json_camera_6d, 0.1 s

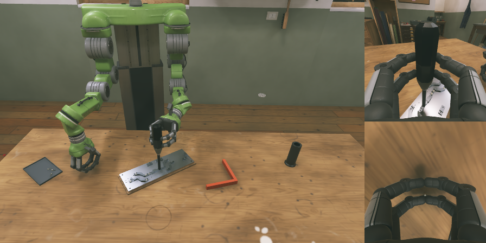R -399 201 973, 8 87 49, -53 46 -72, 0, tips 18 -7 130, 18 5 130, -18 7 131, -18 -7 131. L -94 72 881, -37 59 -72, -93 -21 30, 27, tips 18 22 146, 18 -21 145, -18 -21 145, -18 22 146. Base. Camera 717, 1 -84 -55
{"right": {"position": [-0.399, 0.201, 0.973], "rotation": [0.846, 0.203, -0.493, -0.527, 0.458, -0.716], "gripper": 0.000, "thumb": [0.018, -0.007, 0.130], "index": [0.018, 0.005, 0.130], "middle": [-0.018, 0.007, 0.131], "ring": [-0.018, -0.007, 0.131]}, "left": {"position": [-0.094, 0.072, 0.881], "rotation": [-0.029, -0.778, -0.628, -0.929, -0.211, 0.304], "gripper": 0.027, "thumb": [0.018, 0.022, 0.146], "index": [0.018, -0.021, 0.145], "middle": [-0.018, -0.021, 0.145], "ring": [-0.018, 0.022, 0.146]}, "base": [0.000, 0.000, 0.000]}

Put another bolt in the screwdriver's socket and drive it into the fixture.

{"right": {"position": [-0.400, 0.208, 0.977], "rotation": [0.846, 0.201, -0.494, -0.527, 0.458, -0.716], "gripper": 0.000, "thumb": [0.018, -0.006, 0.129], "index": [0.018, 0.003, 0.129], "middle": [-0.018, 0.003, 0.129], "ring": [-0.018, -0.004, 0.129]}, "left": {"position": [-0.094, 0.076, 0.883], "rotation": [-0.030, -0.773, -0.634, -0.929, -0.213, 0.304], "gripper": 0.012, "thumb": [0.018, -0.010, 0.130], "index": [0.018, 0.020, 0.123], "middle": [-0.018, 0.019, 0.123], "ring": [-0.018, -0.022, 0.121]}, "base": [0.000, 0.000, 0.000]}
